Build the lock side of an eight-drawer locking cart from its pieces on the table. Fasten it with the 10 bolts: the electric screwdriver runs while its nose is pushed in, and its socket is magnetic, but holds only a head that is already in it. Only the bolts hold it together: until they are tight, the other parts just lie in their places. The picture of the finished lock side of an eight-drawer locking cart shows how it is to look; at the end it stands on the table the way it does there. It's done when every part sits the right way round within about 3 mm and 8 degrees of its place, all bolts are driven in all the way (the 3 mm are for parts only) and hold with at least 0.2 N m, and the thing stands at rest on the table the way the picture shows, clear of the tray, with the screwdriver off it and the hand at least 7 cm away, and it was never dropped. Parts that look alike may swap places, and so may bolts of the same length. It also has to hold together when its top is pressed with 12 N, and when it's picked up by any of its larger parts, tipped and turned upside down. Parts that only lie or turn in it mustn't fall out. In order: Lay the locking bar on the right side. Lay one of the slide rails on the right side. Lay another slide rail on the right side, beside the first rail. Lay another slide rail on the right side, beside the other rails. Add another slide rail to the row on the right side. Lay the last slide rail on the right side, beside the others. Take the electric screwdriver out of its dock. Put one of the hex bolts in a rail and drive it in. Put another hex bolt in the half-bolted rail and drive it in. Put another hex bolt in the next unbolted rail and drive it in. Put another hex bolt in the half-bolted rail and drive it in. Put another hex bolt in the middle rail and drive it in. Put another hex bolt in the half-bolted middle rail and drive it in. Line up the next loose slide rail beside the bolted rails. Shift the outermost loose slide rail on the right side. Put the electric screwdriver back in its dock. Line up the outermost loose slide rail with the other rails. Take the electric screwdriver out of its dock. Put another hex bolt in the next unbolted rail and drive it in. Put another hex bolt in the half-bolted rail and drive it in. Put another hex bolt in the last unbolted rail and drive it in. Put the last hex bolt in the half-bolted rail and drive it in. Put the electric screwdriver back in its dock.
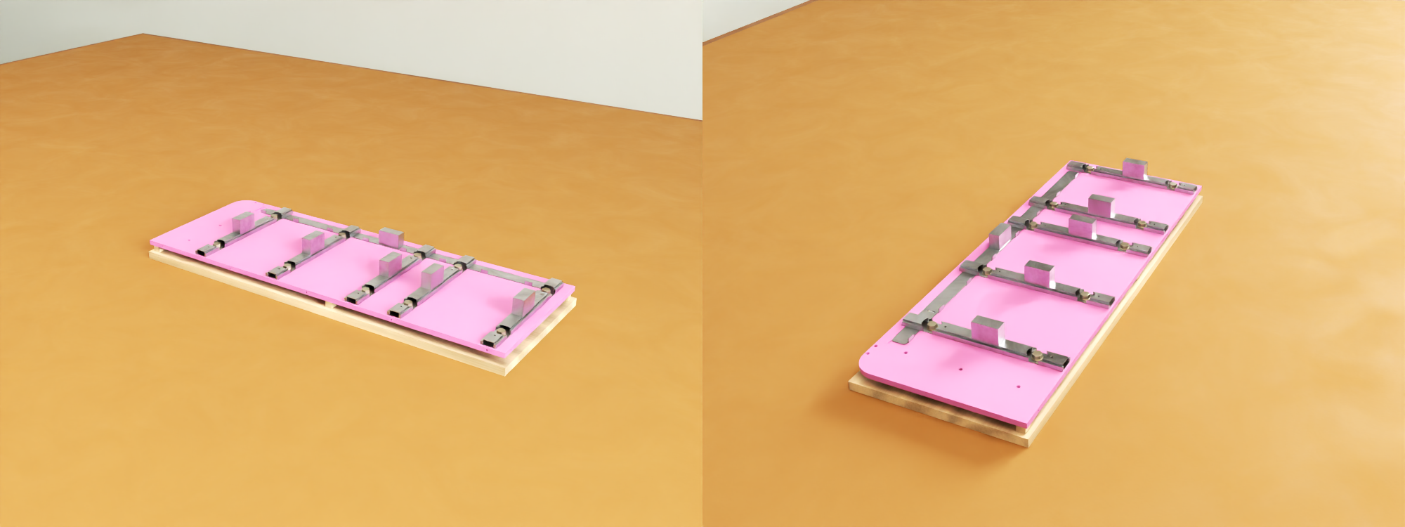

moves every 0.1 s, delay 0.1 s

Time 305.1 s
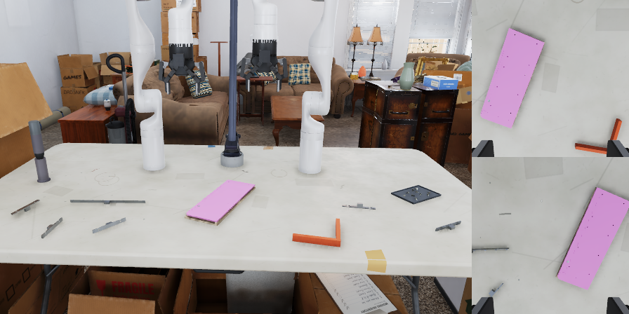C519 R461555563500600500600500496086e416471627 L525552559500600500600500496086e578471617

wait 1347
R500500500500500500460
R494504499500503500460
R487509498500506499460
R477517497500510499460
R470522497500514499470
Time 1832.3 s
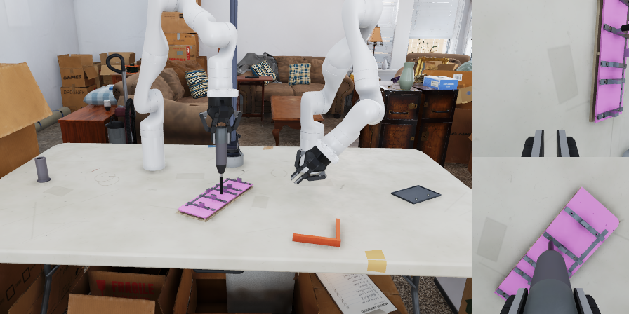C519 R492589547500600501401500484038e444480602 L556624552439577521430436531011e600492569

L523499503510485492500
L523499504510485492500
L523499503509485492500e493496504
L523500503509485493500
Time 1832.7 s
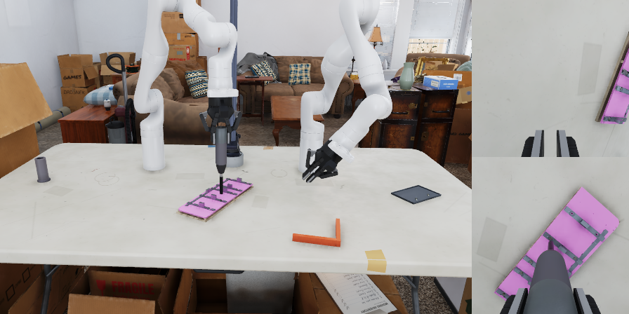C519 R492589547500600501401500484038e444480602 L566624553444580520419442506011e598489572

L524499502509485493500
L524499502509485492500
L524499502509485492500
L524499503508484493500
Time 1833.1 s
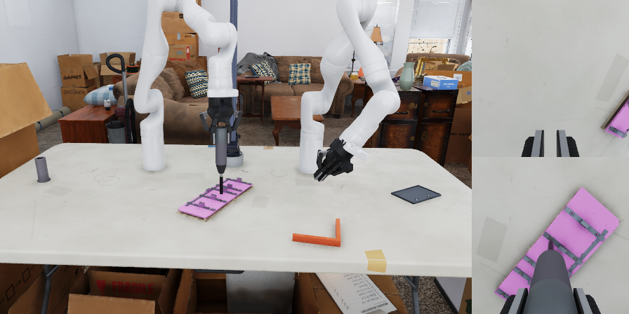C519 R492589547500600501401500484038e444480602 L577623555448584518415453476011e596488574

L525500503508484493500
L524500503508484493500
L524500502508484493500
L525500503508484493500
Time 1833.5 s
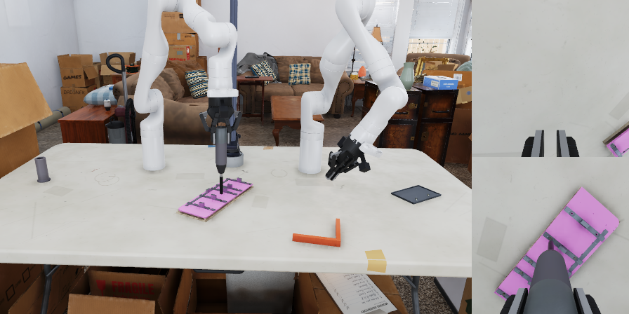C519 R492589547500600501401500484038e444480602 L587623556453587516420465451011e596487574

L525500504508484493500
L524500504507484493500
L523500503507483493500
L523499502506483493500
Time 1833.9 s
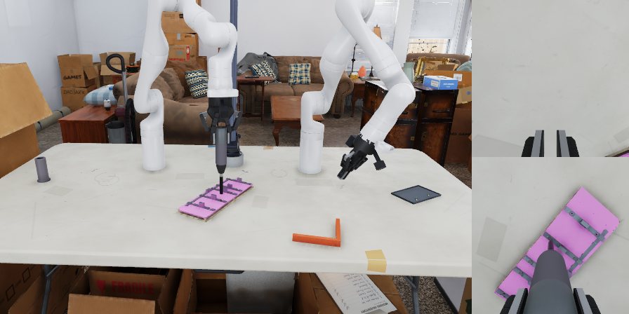C519 R492589547500600501401500484038e444480602 L596623557457589516430478432011e596487574

L523499503506483493500
L524500504506483493500
L524500504506483494500
L524500503506483494500
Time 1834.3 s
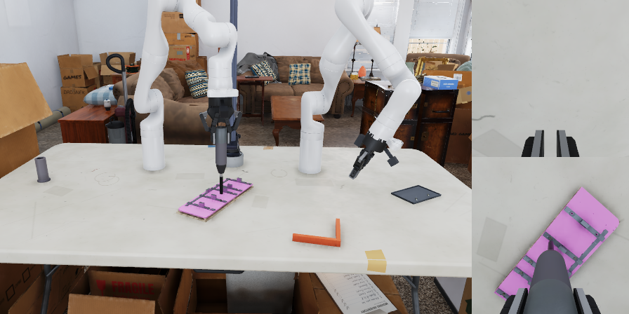C519 R492589547500600501401500484038e444480602 L608623559462592513451492413011e596488574

L523499503506483494500
L523500503506483494500e497504494
L523499503505482494500
L524499503505482494500
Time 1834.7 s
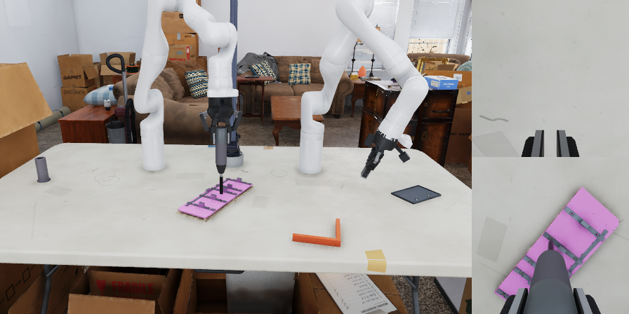C519 R492589547500600501401500484038e444480602 L618622560467594512474503403011e596489572

L524499503505482494500
L523500504504483494500
L523500504504483494500
L524499504504482495500
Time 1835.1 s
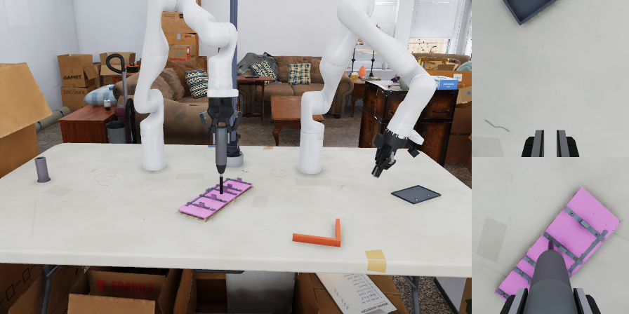C519 R492589547500600501401500484038e444480602 L626622562471595510497510401011e596490571

L524499503504481495500
L525499503503482494500
L524499503503482494500
L524499503503482495500
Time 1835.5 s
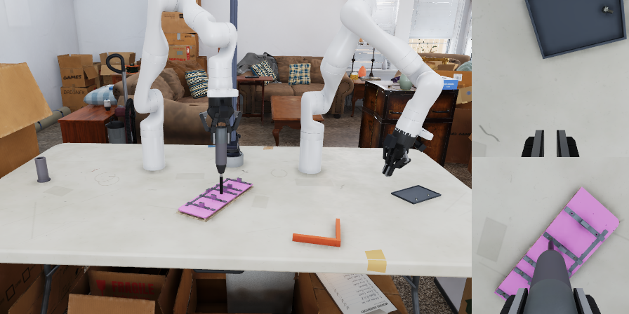C519 R492589547500600501401500484038e444480602 L636622563476597508525514404011e597492569

L524499503503482495500
L524499502502482495500
L524499502502481495500
L524499503502481495500e504509490
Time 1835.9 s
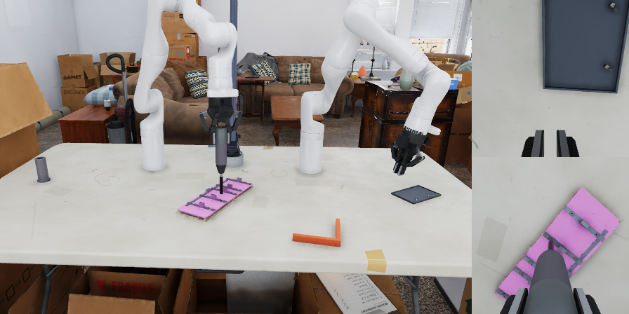C519 R492589547500600501401500484038e444480602 L646621565481598506551515415011e599494566

L524499503502481495500
L524499502501482495500
L524500503501482496500
L525500504501481496500
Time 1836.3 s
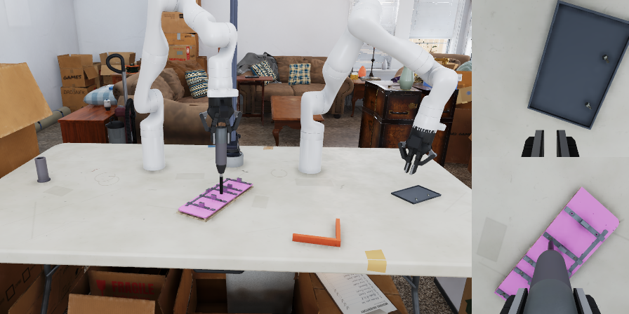C519 R492589547500600501401500484038e444480602 L658621566487599504575513435011e603498562

L524502504501481496500
L523504503500481495500
L522507503500481495500
L520511502500481496500
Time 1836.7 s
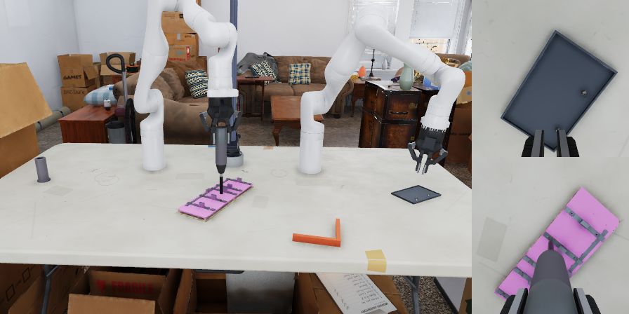C519 R492589547500600501401500484038e444480602 L668622567492600503591508459011e607503559

L517515502499481496500
L514517503499483496500
L508512502500489497500
L503504501500496499500
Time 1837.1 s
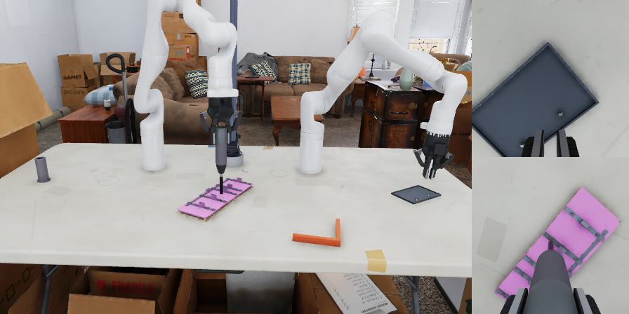C519 R492589547500600501401500484038e444480602 L674627568497600501598504482011e610507556

hold
hold
L499500500
L499503500500499500500
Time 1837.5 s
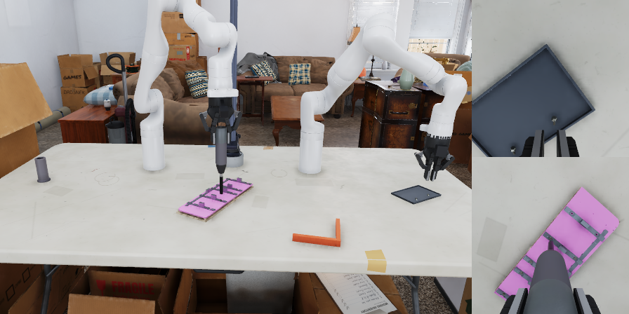C519 R492589547500600501401500484038e444480602 L675628569497600501599503485011e611508555

L501511500499493498500
L502521500499488498500
L501525500500491498500
L500523500e505515490
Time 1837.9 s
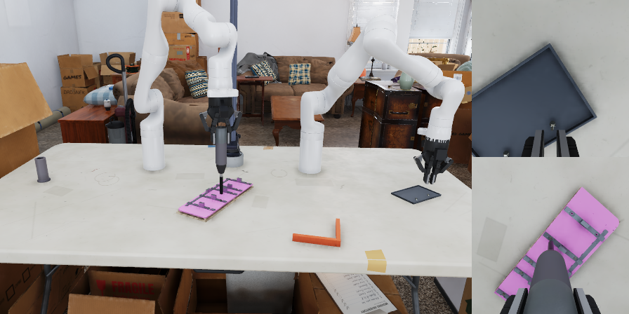C519 R492589547500600501401500484038e444480602 L675634568499600500600501496011e612512552

L500514500
hold
hold
hold
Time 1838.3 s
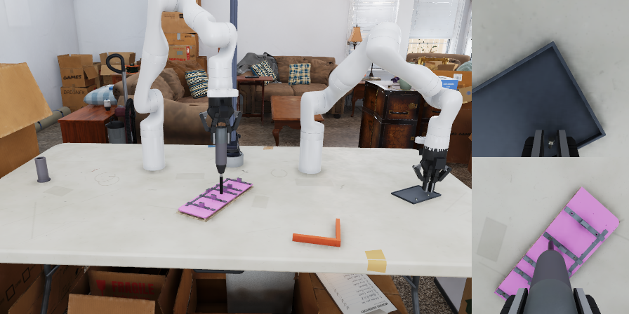C519 R492589547500600501401500484038e444480602 L675639568500600500600500497011e613514551

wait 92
L500501500
L500502500
L500504500
L501505500
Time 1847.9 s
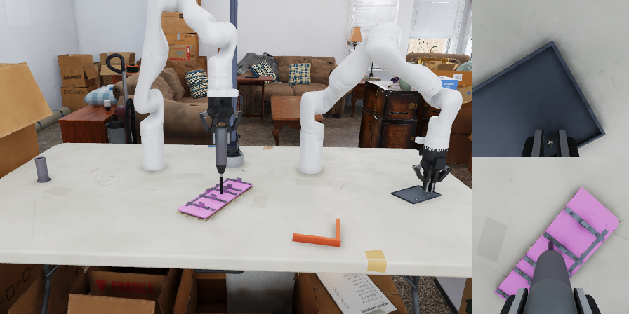C519 R492589547500600501401500484038e444480602 L675640568500600500600500497011e613515550

L501505501
L500504500
L499504500
L499504500
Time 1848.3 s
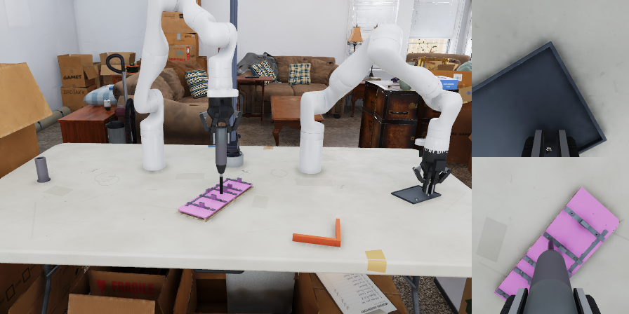C519 R492589547500600501401500484038e444480602 L675641568500600500600500497011e614516550

L500504501
hold
hold
L500501500
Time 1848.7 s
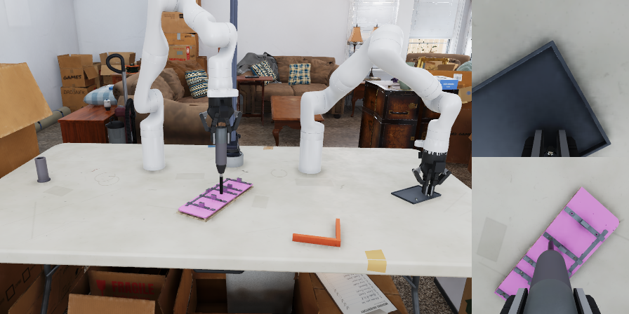C519 R492589547500600501401500484038e444480602 L675642568500600500600500497011e614516550

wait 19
L500501500500500500496
hold
L500501500500500500496
hold
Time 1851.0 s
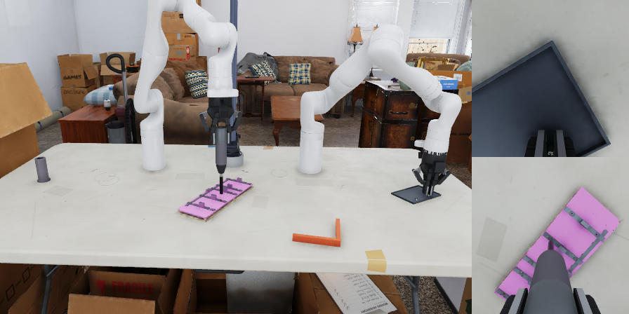C519 R492589547500600501401500484038e444480602 L675642568500600500600500497006e614516550

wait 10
L500500500
L500497500
L500494502
L498492505
L495494510
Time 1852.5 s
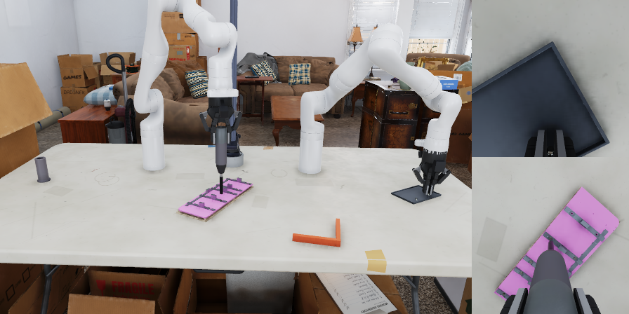C519 R492589547500600501401500484038e444480602 L675641569500600500600500497006e614515550

L494498511
L496502509
L497506506
L499506502
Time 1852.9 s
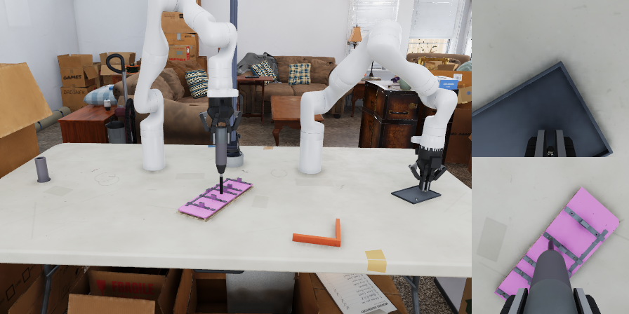C519 R492589547500600501401500484038e444480602 L673641573500600500600500497006e614513552

L500505501
L500503500
L500502500
hold
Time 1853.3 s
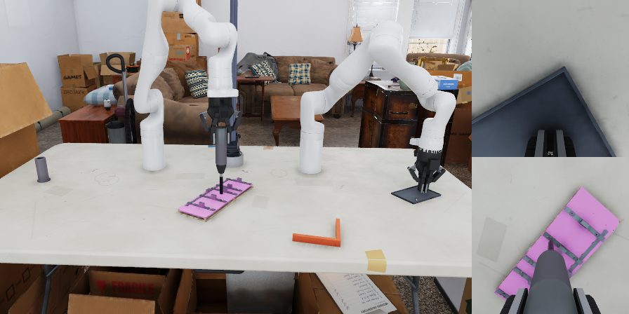C519 R492589547500600501401500484038e444480602 L673642573500600500600500497006e615514552

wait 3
L500501501500500500506
hold
hold
L500501500
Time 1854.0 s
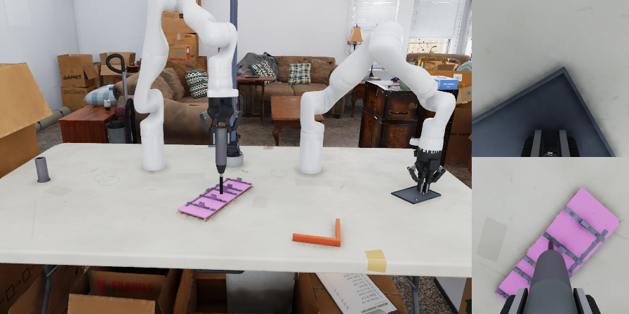C519 R492589547500600501401500484038e444480602 L673642573500600500600500497013e615514552

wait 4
L500499500500500500497
L500495499500500500497
L500490498500500500497
L500490493
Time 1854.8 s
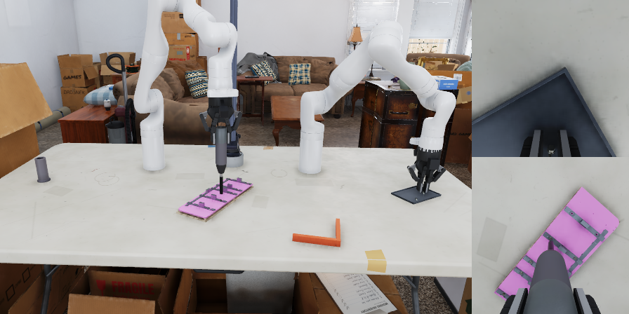C519 R492589547500600501401500484038e444480602 L673641573500600500600500497008e615514552

L499495489
L499498486
L500499488
L500500493
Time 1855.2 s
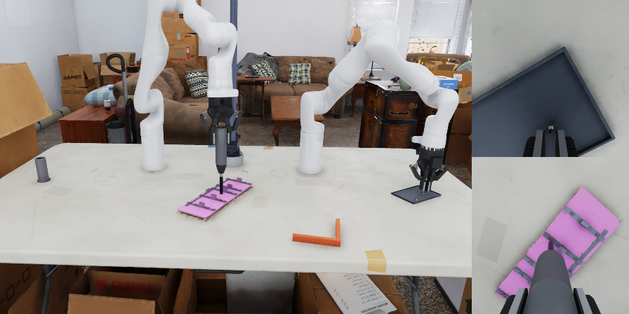C519 R492589547500600501401500484038e444480602 L673639568500600500600500497009e611513551

hold
hold
hold
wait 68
L500502500500504500500
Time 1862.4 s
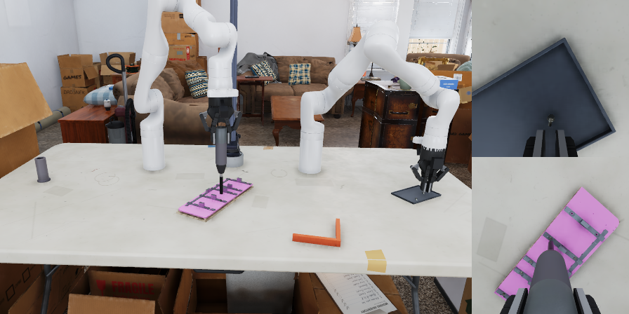C519 R492589547500600501401500484038e444480602 L673639568500600500600500497009e611513551

L500504500500509500500
L500505500500509500500
L500504500500507500500
L500504500e501503498
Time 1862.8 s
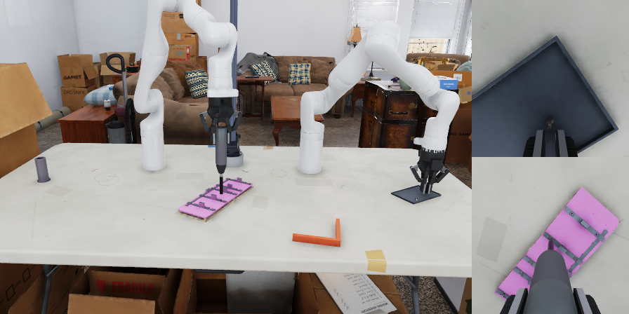C519 R492589547500600501401500484038e444480602 L673640568500600500599500488009e612513551

L500505501
L499505501
L499504501
hold
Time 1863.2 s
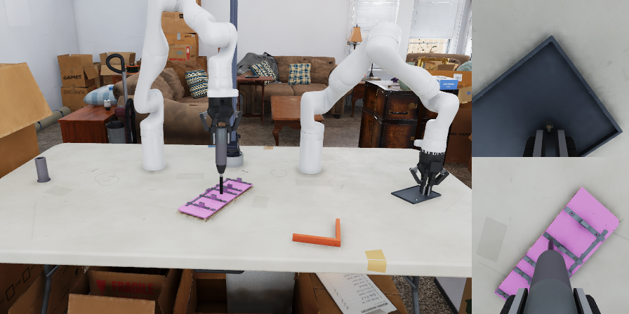C519 R492589547500600501401500484038e444480602 L673642568500600500599500485009e613514551

L500502500
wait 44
L500502500500500500497
hold
hold
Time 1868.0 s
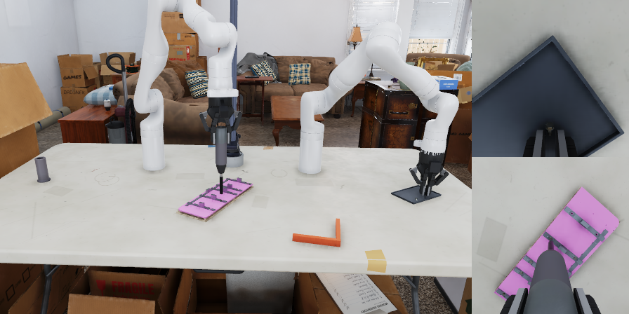C519 R492589547500600501401500484038e444480602 L673642568500600500599500485007e613514551

hold
hold
hold
hold
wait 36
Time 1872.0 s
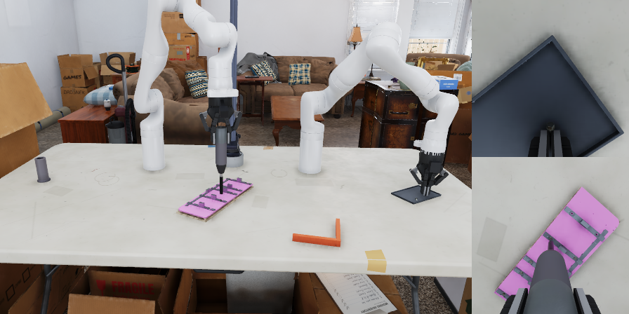C519 R492589547500600501401500484038e444480602 L673643568500600500599500485002e613514551

hold
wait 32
R500495500 L499498500
R500485500 L499489500
R498475500500501500500 L500479500500502500500
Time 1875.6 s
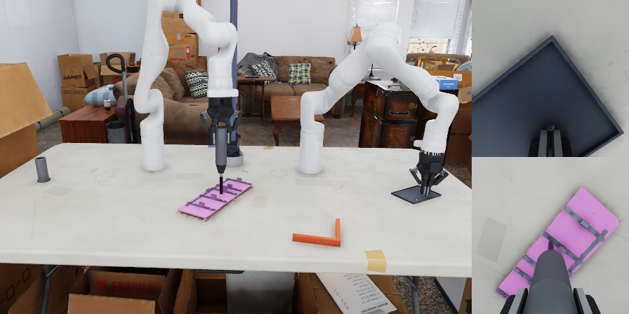C519 R492588547500600501401500484038e444480603 L672642568500600500599500485002e612513551

R491469498500502500500 L500474499501509502500
R482471497500503500500 L496476499502515504500
R473477494500503500500 L491477498502518505500
R468486494500503500500 L486479498501518505500
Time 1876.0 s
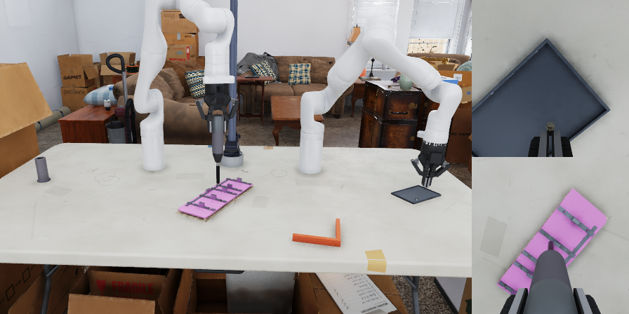C519 R487576546500600501401500487038e439477607 L671632568497600502595504470002e609507555

R463492493500503500500 L481483497501519505500
R464492493500503500500 L478487497501519505500
R469493493 L474491496501519506500
R477496495501502500500 L474494496501518506500
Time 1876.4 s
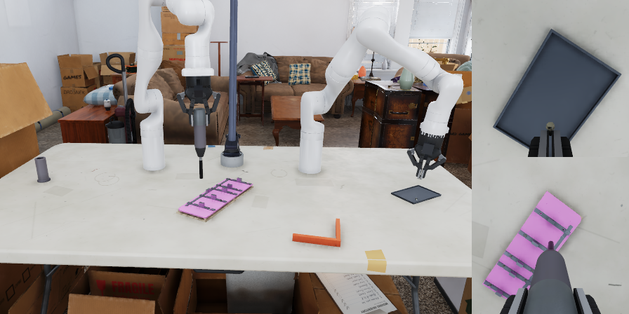C519 R474573543501600500400501491038e433475609 L664625567491600504585510448002e606502559

R488497498500501500500 L473496494500518506500e488494503
R496498499 L474496494500518505500
L474497494500518506500
L474497494499518506500
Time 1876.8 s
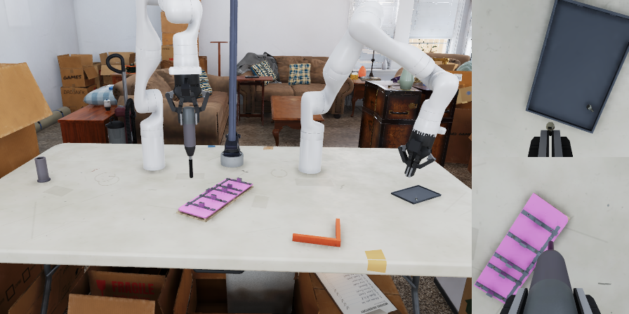C519 R467572542501600501400501492038e431475610 L653623565485599508567516428002e601499560

L474497495499518506500
L473497495499518507500
L474497495498518507500
L474498495498518507500
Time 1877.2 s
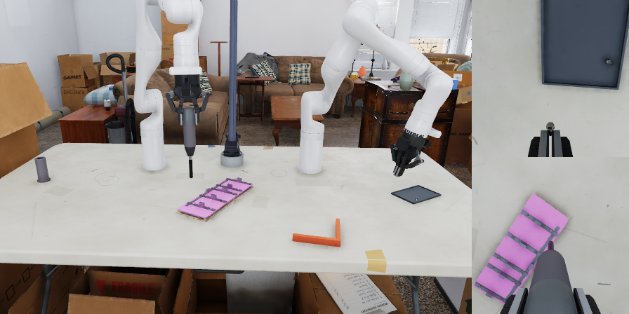C519 R467572542501600501400501492038e431475609 L642622562479597511544520412002e598496563

L473497495498518507500
L472498495497518507500
L473497495497517507500
L473497495497517508500
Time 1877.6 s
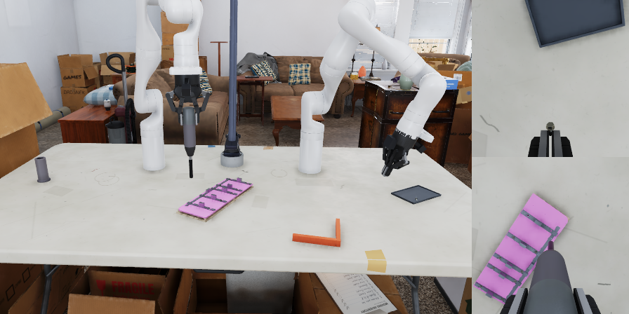C519 R468572542501600501400501492038e431475609 L630621560472595514514519403002e595493566

L473496494496518508500
L473497496496518507500
L473497496496517507500
L474497495496517508500
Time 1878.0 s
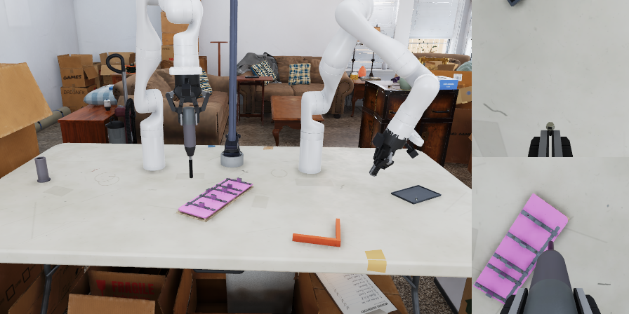C519 R468572542501600501400501492038e431475609 L620620558467593517490514402002e594491568

L474497495496516509500
L473498496495516509500
L474497497494516508500
L475497496494517508500e496499501
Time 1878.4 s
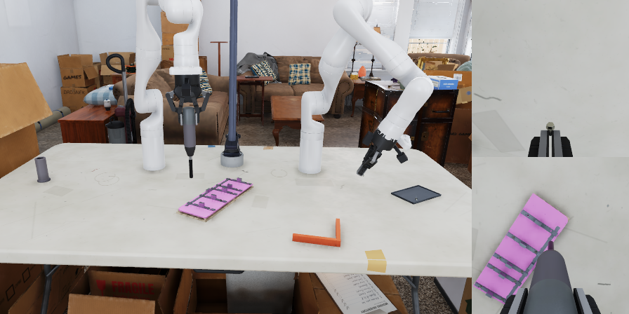C519 R468572542500600501400501492038e431475609 L608619556460590520465505407002e593491569

L474497496495516509500
L474497495495516509500
L474496495494516509500
L474497494493516509500
